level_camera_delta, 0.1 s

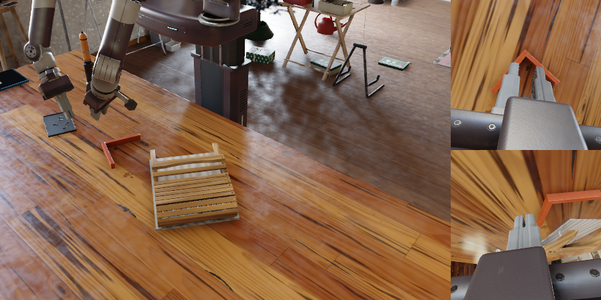R -507 718 1203, 39 84 -37, 76 -7 64, 2. L -378 651 1109, -35 84 43, 54 -20 82, 20. Base. Camera 825, 0 58 81, 100 0 0

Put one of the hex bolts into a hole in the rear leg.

R532484465483490492499 L468501509499511526494 B500500500
